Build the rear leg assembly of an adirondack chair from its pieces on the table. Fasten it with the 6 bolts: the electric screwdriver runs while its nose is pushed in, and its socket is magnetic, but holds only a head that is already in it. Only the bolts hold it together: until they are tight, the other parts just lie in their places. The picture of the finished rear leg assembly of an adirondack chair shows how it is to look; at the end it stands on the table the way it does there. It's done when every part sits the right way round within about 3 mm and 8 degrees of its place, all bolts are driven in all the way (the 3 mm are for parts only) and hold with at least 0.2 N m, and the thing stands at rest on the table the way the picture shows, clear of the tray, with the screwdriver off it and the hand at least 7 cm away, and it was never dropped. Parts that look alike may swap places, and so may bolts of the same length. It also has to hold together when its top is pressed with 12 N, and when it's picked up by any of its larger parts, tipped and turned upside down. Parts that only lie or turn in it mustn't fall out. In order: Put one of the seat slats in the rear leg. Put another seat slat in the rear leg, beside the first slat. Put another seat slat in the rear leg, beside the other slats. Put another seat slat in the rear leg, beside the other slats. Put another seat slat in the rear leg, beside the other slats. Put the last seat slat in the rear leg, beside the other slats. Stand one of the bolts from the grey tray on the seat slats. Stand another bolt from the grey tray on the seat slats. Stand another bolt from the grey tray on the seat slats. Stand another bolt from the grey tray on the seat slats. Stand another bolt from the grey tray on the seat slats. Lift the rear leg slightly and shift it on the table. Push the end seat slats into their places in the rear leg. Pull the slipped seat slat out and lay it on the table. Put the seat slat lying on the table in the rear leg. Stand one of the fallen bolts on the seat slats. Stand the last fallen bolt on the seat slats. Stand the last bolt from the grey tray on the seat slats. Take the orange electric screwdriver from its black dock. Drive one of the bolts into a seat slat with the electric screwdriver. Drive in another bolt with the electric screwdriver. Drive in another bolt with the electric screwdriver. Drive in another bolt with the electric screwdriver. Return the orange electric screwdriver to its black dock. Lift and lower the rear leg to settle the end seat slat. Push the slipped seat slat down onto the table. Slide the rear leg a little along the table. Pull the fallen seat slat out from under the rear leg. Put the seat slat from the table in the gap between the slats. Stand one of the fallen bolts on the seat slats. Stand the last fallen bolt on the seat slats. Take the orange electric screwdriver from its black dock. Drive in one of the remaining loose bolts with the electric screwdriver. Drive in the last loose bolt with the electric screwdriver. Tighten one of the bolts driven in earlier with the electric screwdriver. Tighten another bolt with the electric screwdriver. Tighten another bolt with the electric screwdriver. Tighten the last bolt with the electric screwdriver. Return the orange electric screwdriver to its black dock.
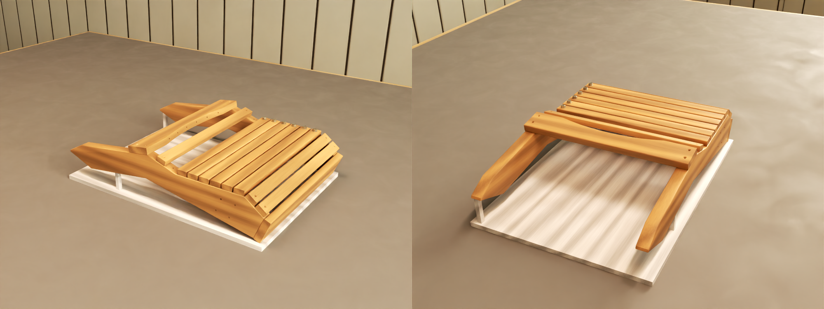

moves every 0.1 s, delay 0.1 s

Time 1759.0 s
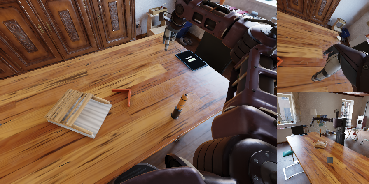C554 R536587388485597481503520598053t513495604i512584605m505537562r492534556l482533550e573545316 E476553

B490438476
B490440477
B491443477
B491445478
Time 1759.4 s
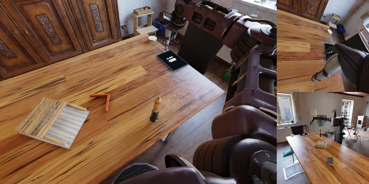C554 R535587388485597481503520598053t513495604i512584605m505537562r492534556l482533550e572545316 E476553

B492448480
B493452482
B494456483
B494460484
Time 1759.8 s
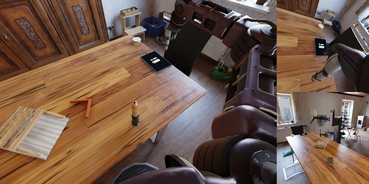C554 R535587388485597481503520598053t513495604i512584605m505537562r492534556l482533550e573545316 E476553

B494465486
B495469488
B496474490
B497479492
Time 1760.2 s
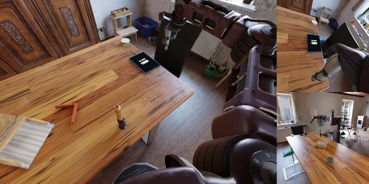C554 R535587388485597481503520598053t513495604i512584605m505537562r492534556l482533550e574545317 E476553

B498485494
B499490496
hold
hold
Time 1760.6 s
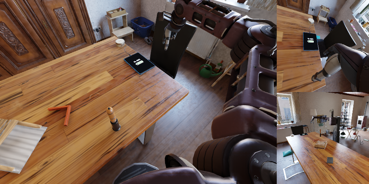C554 R535587388485597481503520598053t513495604i512584605m505537562r492534556l482533550e576545317 E476553

hold
hold
hold
hold
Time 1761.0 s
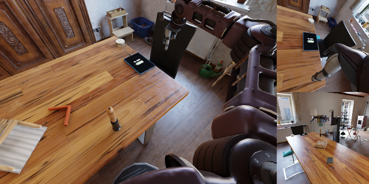C554 R536587388485597481503520598053t513495604i512584605m505537562r492534556l482533550e577545317 E476553

hold
hold
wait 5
Rt500499500i501501500m500500503
Rt500498500i502502500m499503518r500499509l500499503
